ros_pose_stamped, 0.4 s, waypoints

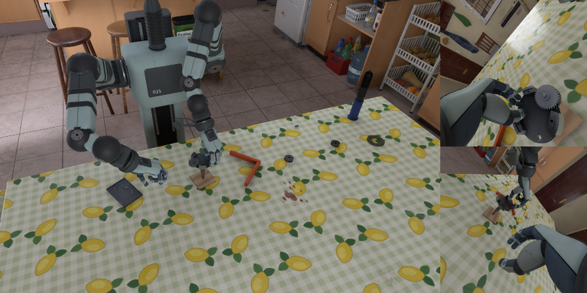R 549 -141 155, -1 0 -100, 3 100 0, 30, tips 12 18 105, 20 61 106, 5 61 105, -8 34 56. L 482 66 113, 0 -1 -100, -97 -22 0, 17, tips 13 -25 104, 20 -54 105, 5 -54 105, -8 -34 56. Base. Camera 1210 -169 882, -69 26 -68, 34 94 1
right_pose: {position: {x: 0.5491, y: -0.1412, z: 0.1545}, orientation: {x: -0.016, y: -1.000, z: 0.000, w: 0.004}}
right_gripper: {position: 0.0303}
right_thumb: {thumb_x: 0.0124, thumb_y: 0.0179, thumb_z: 0.1045}
right_index: {index_x: 0.0202, index_y: 0.0610, index_z: 0.1057}
right_middle: {middle_x: 0.0054, middle_y: 0.0605, middle_z: 0.1055}
right_ring: {ring_x: -0.0083, ring_y: 0.0338, ring_z: 0.0558}
left_pose: {position: {x: 0.4819, y: 0.0659, z: 0.1128}, orientation: {x: 0.782, y: -0.623, z: 0.001, w: 0.003}}
left_gripper: {position: 0.0168}
left_thumb: {thumb_x: 0.0127, thumb_y: -0.0247, thumb_z: 0.1040}
left_index: {index_x: 0.0197, index_y: -0.0540, index_z: 0.1055}
left_middle: {middle_x: 0.0049, middle_y: -0.0542, middle_z: 0.1052}
left_ring: {ring_x: -0.0083, ring_y: -0.0339, ring_z: 0.0556}
base: {forward: 0.0000, left: 0.0000, turn_left: 0.000}

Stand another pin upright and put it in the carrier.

right_pose: {position: {x: 0.5491, y: -0.1412, z: 0.1546}, orientation: {x: -0.016, y: -1.000, z: 0.000, w: 0.004}}
right_gripper: {position: 0.0300}
right_thumb: {thumb_x: 0.0122, thumb_y: 0.0179, thumb_z: 0.1045}
right_middle: {middle_x: 0.0054, middle_y: 0.0603, middle_z: 0.1056}
right_ring: {ring_x: -0.0082, ring_y: 0.0338, ring_z: 0.0559}
left_pose: {position: {x: 0.4812, y: 0.0658, z: 0.1186}, orientation: {x: 0.782, y: -0.623, z: 0.001, w: 0.002}}
left_gripper: {position: 0.0175}
left_thumb: {thumb_x: 0.0127, thumb_y: -0.0247, thumb_z: 0.1049}
left_index: {index_x: 0.0198, index_y: -0.0539, index_z: 0.1055}
left_middle: {middle_x: 0.0049, middle_y: -0.0541, middle_z: 0.1053}
left_ring: {ring_x: -0.0083, ring_y: -0.0340, ring_z: 0.0557}
base: {forward: -0.0001, left: 0.0002, turn_left: 0.000}
